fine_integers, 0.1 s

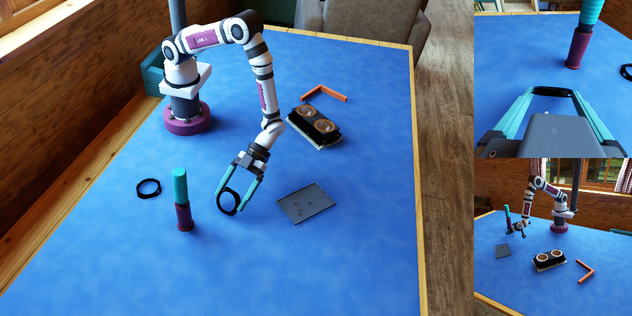R 276 -321 32, -29 -75 -59, -93 36 0, 73. Camera 486 -901 814, -22 67 -71, 95 31 0
27617,-32125,3196,12909,-18826,6558,7267

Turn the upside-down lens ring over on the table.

27830,-31555,2708,13132,-19158,6337,7067
